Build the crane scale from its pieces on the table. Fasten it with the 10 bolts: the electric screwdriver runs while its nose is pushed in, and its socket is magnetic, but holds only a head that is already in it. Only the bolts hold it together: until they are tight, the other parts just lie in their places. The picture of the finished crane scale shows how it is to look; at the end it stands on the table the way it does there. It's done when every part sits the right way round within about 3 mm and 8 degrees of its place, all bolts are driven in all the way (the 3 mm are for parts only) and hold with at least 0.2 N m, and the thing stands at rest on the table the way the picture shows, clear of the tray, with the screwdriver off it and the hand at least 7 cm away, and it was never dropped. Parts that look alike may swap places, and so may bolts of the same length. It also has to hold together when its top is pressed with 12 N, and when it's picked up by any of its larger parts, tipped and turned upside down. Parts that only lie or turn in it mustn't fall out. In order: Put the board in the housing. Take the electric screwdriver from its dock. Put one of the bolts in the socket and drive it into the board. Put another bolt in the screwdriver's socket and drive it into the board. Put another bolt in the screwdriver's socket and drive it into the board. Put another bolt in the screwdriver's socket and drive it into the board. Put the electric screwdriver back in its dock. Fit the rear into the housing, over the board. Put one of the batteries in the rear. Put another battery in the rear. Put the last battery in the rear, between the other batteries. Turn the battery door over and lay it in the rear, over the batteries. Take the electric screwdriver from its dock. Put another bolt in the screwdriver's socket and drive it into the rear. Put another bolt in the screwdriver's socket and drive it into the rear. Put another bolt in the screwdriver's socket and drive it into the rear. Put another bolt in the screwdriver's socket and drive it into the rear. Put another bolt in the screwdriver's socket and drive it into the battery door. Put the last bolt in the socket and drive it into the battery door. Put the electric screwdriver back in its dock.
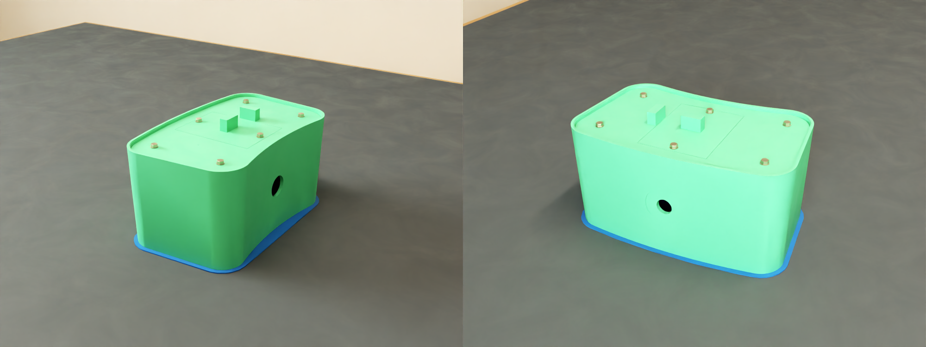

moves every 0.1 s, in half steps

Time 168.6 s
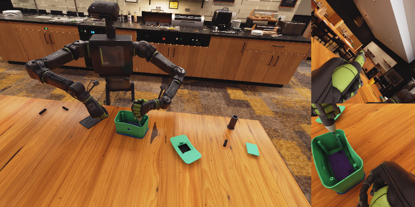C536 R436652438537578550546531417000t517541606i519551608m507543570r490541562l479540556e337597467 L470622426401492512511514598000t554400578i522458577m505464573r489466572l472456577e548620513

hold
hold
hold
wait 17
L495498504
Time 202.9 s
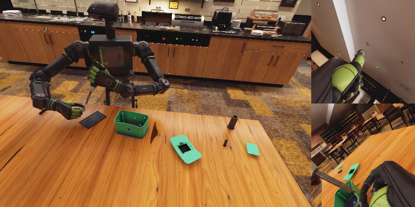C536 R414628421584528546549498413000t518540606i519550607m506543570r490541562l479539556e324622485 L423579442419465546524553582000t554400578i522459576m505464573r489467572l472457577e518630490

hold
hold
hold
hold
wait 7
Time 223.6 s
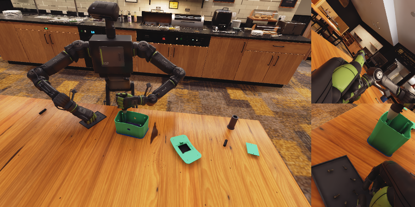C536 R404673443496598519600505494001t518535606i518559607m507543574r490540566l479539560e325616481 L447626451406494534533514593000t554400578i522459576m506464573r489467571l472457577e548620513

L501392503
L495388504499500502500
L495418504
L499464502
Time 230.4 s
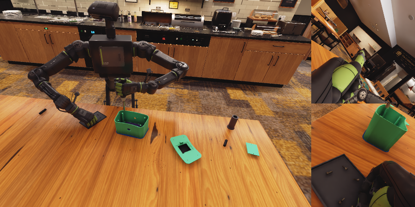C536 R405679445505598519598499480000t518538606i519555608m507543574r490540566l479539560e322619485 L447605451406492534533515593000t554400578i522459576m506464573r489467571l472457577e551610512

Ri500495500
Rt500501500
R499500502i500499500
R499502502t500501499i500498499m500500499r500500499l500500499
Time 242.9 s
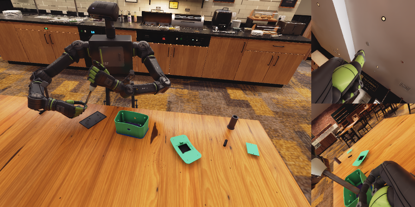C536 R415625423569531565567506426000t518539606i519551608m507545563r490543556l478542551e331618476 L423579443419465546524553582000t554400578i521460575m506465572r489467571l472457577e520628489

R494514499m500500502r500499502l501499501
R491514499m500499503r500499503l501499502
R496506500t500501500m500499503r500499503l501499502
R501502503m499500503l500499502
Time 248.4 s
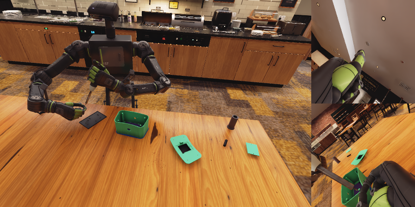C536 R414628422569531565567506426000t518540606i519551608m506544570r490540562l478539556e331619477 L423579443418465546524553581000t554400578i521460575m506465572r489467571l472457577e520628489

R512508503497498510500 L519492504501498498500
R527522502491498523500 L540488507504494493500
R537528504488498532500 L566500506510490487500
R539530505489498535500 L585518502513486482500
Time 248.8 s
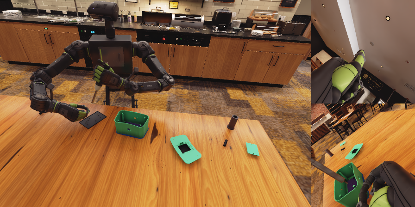C536 R418633422563544564567512426000t518540606i519551608m506544570r490540562l478539556e333616474 L431578443415467541523548585000t554400578i521460575m506465572r489467571l472457577e529625494

R537530504488498532500e520470477 L592532498514484480500
R536530503488498532500 L592536498517484480500r500499497
R537530501487498534500 L587538498517484480500
R536530503489498535500 L587538498515484479500
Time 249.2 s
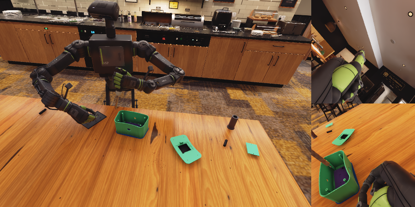C536 R426641422548564560564522426000t518540606i519551608m506544570r490540562l478539556e338610469 L450587441406476526517533593000t554400578i521460575m506465572r489467571l472457577e546617509

R536530503488498532500 L586536500515484479500
R534532502488496532500 L585538502517484480500
R531532502488496532500 L573550502514486480500
R524532503490498529500 L558562500510490483500
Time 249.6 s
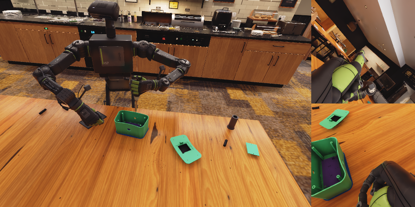C536 R433649422528578555559531425000t518540606i519551608m506544570r490540562l478539556e347606464 L469598440401488512509519598000t554400578i521460575m506465572r489467571l472457577e556607523

R514522504494500518500 L535578500506494490500
R503508502 L512590500
R497500501499500502500 L497584501
L494566503
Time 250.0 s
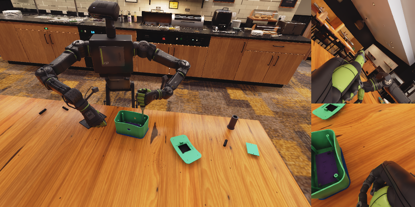C536 R435653422522582554556534425000t518540606i519551608m506544570r490540562l478539556e350605463 L474615440401492509507516599000t554400578i521460575m506465572r489467571l472457577e556612525

L495538504
hold
L498498503
hold
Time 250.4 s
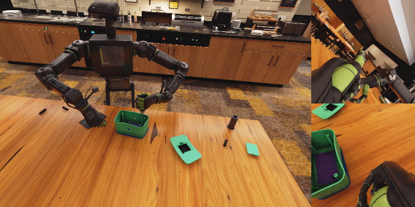C536 R435653422521582553556534425000t518540606i519551608m506544570r490540562l478539556e351605463 L474622440401492509508516598000t554400578i521460575m506465572r489467571l472457577e555615525

L496496502501500498500
hold
L499496502
hold
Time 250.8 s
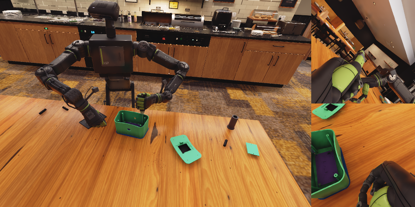C536 R435653422521582553556534425000t518540606i519551608m506544570r490540562l478539556e351605463 L474622440401492509508515599000t554400578i521460575m506465572r489467571l472457577e555615525

hold
hold
hold
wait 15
L496498502
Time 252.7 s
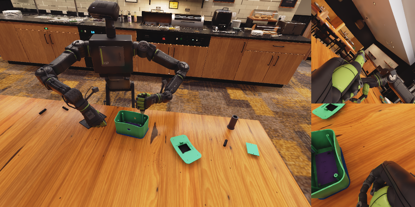C536 R435653422521582553556534425000t518540606i519551608m506544570r490540562l478539556e351605463 L474622440401492509508515599000t554400578i521460575m506465572r489467571l472457577e555615525

L495500501
L490504501
L490506501
L493504500
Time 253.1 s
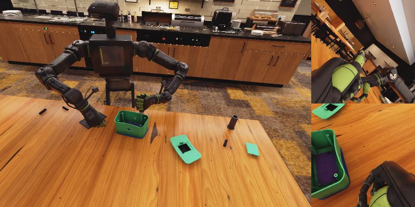C536 R435653422521582553556534425000t518540606i519551608m506544570r490540562l478539556e351605463 L473623440401492509508515599000t554400578i521460575m506465572r489467571l472457577e554616524

L499502502
L501502503
L502502504
L500502504
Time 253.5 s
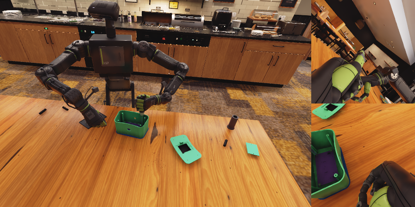C536 R435653422521582553556534425000t518540606i519551608m506544570r490540562l478539556e351605463 L473625440401492509507515599000t554400578i521460575m506465572r489467571l472457577e554616525

hold
L499500502
L497502501
L496502502
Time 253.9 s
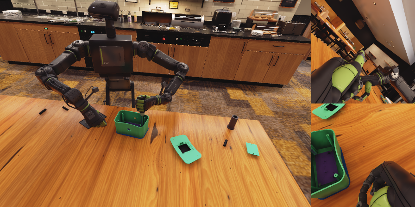C536 R435653422521582553556534425000t518540606i519551608m506544570r490540562l478539556e351605463 L473626440401492509508515599000t554400578i521460574m506465572r489467571l472457577e554617524

hold
hold
hold
hold
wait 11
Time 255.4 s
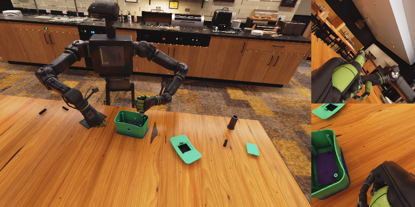C536 R435653422521582553556534425000t518540606i519551608m506544570r490540562l478539556e351605463 L473626440401492509508515599000t554400578i521460574m506465572r489468571l472457577e554617525

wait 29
L499500502
L497506501500500500500
L496510502
L498512503502500501500
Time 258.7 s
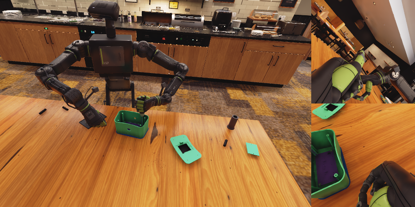C536 R435653422521582553556534425000t518540606i519551608m506544570r490540562l478539556e351605463 L473627440401492509508516598000t554400578i521460574m506465572r489468571l472457577e554617524

L499510502r500499497
L497508501501500503500
hold
L499506502502500504500
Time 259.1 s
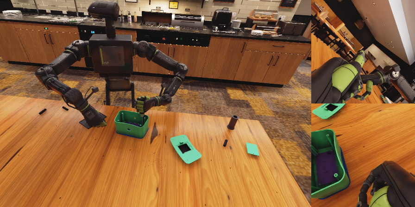C536 R435653422522582553556534425000t518540606i519551608m506544570r490540562l478539556e351605463 L473627440401492509508516598000t555400578i522460574m506465572r489468570l472457577e553618524

hold
hold
hold
R489500510496486500500t499500499i500500499
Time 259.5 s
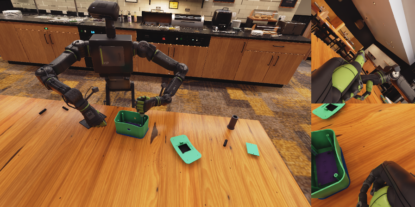C536 R435653422522582553556534425000t518540606i519551608m506544570r490540562l478539556e351605463 L473627440401492509508516598000t555400578i522460574m506465572r489468570l472457577e553618524

R476506525489464498500t500498500i500504500m500500502r500500502l501500502 L498508503
R464512537488448497500t500495500i499508500
R458514543486442496500t500495501i499508501m500500502r500500502l500500502e478508510
R458512543485438494500m500500502r500500502l500500502 L497508501e496516500
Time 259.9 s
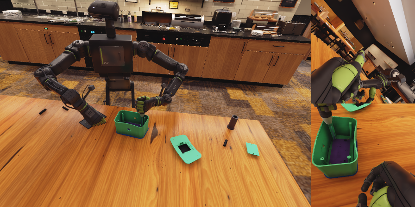C536 R429655428507586551576528442000t518537606i519556608m506544572r490540564l479539558e346607465 L473628440401492509508516598000t555400578i522460574m506465572r489468570l472457577e553618524

R461512542486438492500m500500502r500500502
R460514544488438493500t500499500m500500502
R457512545486438492500e479506511
R455516545487438490500
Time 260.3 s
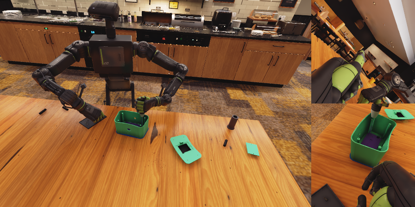C536 R418659438489592538597518486002t518534607i518560608m506543574r490540566l479539560e341610467 L473628440401492509508516598000t555400578i522460574m506465572r489468570l472457577e553619524

R456514546487438490500 L498510503
R457512545488438488500
R458512543490436489500
R458518543491438488500
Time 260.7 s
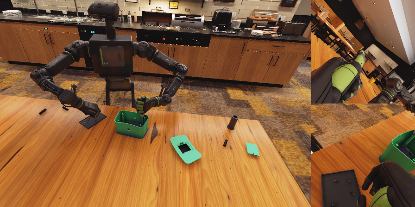C536 R408662447482596522594511532002t518534606i518560608m506543574r490540566l479539560e336612471 L473628440401492509508516598000t555400578i522460574m506465572r489468570l472457577e553619524

R458524543494438487500e483506513
R467534532497450489500 L499510502
R484544516498466492500
R493538508499482497500
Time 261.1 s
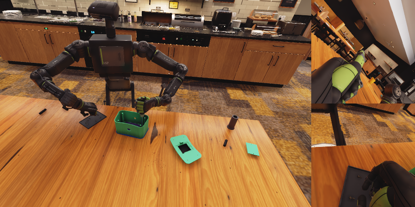C536 R402669453483598512578505562002t518534606i518560608m506543574r490540566l479539560e334615473 L473628440401492509508516598000t555400578i522460574m506465572r489468570l472457577e553619524

R499516502
R502502501500500500500
hold
hold
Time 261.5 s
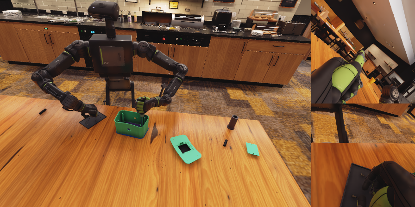C536 R402673453484598511575505566002t518534606i518560608m506543574r490540566l479539560e335616473 L473628440401492509508516598000t555400578i522460574m506465572r489468570l472457577e553619524

hold
hold
L498510503
hold
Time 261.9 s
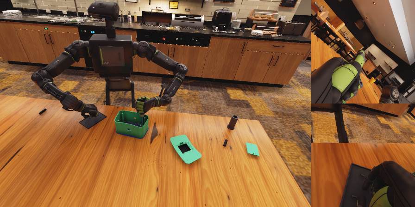C536 R402673453484598511575505566002t518534606i518560608m506543574r490540566l479539560e335616473 L473628440401492509508516598000t555400578i522460574m506465572r489468570l472457577e553619524

hold
L499508502
hold
hold
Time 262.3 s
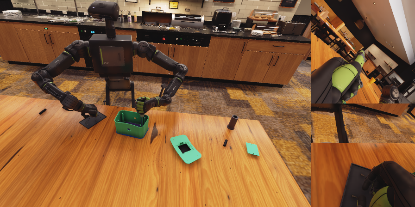C536 R402672453484598511575505566002t518534606i518560608m506543574r490540566l479539560e335616473 L473629440401492509508516598000t555400578i522460574m506465572r489468570l472457577e553619524

L499510502
Lr500499496
hold
hold
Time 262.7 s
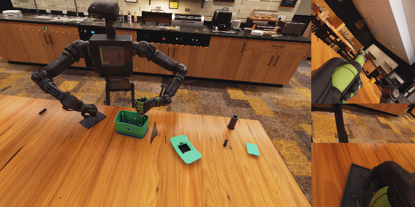C536 R402672453484598511575505566002t518534606i518560608m506543574r490540566l479539560e335616473 L473629440401492509507516598000t555400578i522460575m506465572r489468570l472457577e553619524

hold
hold
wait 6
L498506503503500502500
L499500502502500501500
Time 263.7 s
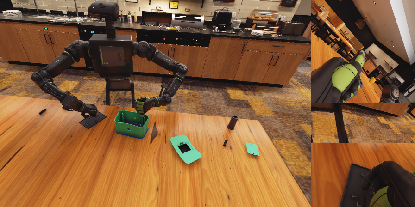C536 R402673453484598511575505566002t518534606i518560608m506543574r490540566l479539560e335616473 L473628440401493509508516598000t555400578i522460574m506465572r489468570l472457577e553619524

L499474502500500500500
L501430503
L501392503
R498496503 L497386505
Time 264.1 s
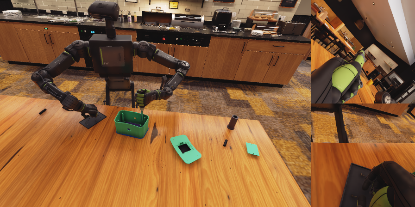C536 R402673453484598511575505566002t518534606i518560608m506543574r490540566l479539560e335616473 L473615440401492509508515599000t555400578i522460574m506465572r489468570l472457577e556613525

L495412504
L496458502
hold
hold
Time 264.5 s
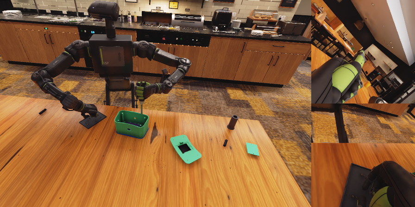C536 R402672453484598511575505566002t518534606i518560608m506543574r490540566l479539560e335616473 L473605440401492509508515599000t555400578i522460574m506465572r489468570l472457577e557608525

hold
hold
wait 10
R497500501500502500500
R495504501498506499500
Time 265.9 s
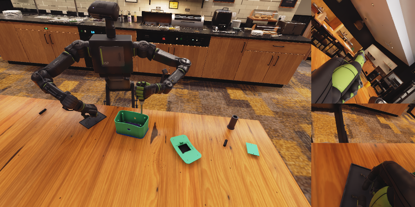C536 R402672453484598511575505566002t518534606i518560608m506543574r490540566l479539560e335616473 L473605440401492509508515599000t555400578i522460574m506465572r489468570l472457577e557608525

R494508503498510499500
R492508505500512500500
R492508505500512500500
R494508503500510500500
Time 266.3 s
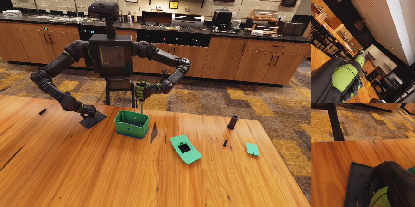C536 R401675454485598512581505559002t518534606i518560608m506543574r490540566l479539560e332617475 L473605440401492509508515598000t555400578i522460574m506465572r489468570l472457577e557608525

R496510502
R497510501
R499508502
R499508502
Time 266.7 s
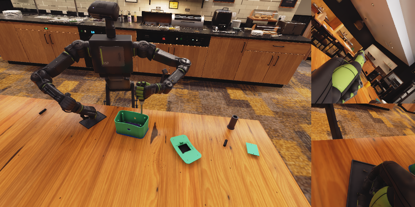C536 R400677454485598513582505557002t518534606i518560608m506543574r490540566l479539560e332618476 L473605440401492509508515599000t555400578i522460574m506465572r489468570l472457577e557608525

R499508502
R498506503
R498506503
R499506502
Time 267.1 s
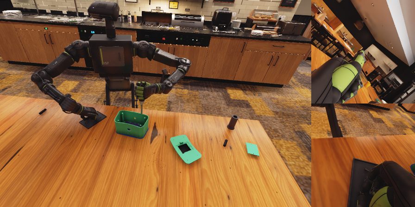C536 R400679454485598513582505557002t518534606i518560608m506543574r490540566l479539560e332619476 L473605440401492509508515599000t555400578i522460574m506465572r489468570l472457577e557608525

R500506500
R499498502
hold
hold
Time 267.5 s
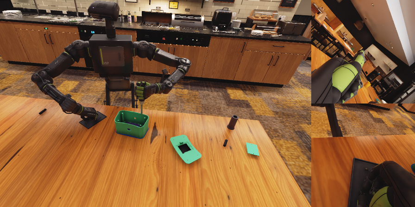C536 R400679454485598513582505557002t518534606i518559608m506544574r490540566l479539560e332619476 L473605440401492509508515599000t555400578i522460574m506465572r489468570l472457577e557608525

hold
hold
hold
hold
hold
hold
hold
Ri499500499
hold
hold
hold
Ri500500501
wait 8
Ri500500499
hold
hold
hold
Rt500505500i500496501
hold
Ri501495501
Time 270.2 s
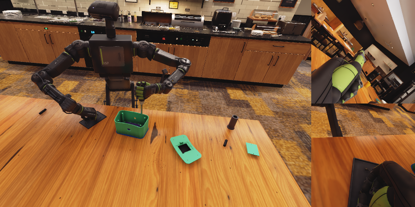C536 R400679454485598513582505557000t518538607i518556608m507544574r490540566l479539560e332619476 L473605440401492509508515599000t555400578i522460574m506465572r489468570l472457577e557608525

Ri501495500
Rt500501500i501495500
Rt500503500i500499500
R499500502t500504500
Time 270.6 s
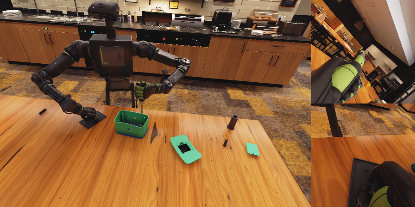C536 R400679454485598513582505557000t518540607i519553609m507544574r490540566l479539560e332619476 L473605440401492509508515599000t555400578i522460574m506465572r489468570l472457577e557608525

Rt500501499i500498499m500500499l500500499
R499502502m500500498r500500498l500500498
Rt500499499m500500497r500500497
Rl500500498
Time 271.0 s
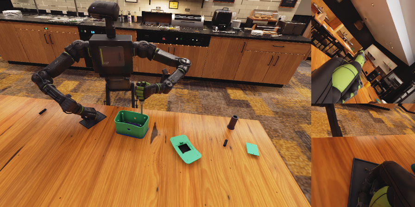C536 R400679454485598513582505557000t518539606i519552608m507544572r490540564l479539558e332619476 L473605440401492509508516598000t555400578i522460574m506465572r489468570l472457577e557608525

Rt500501499i500498499m500500498
hold
Rr500500499
hold
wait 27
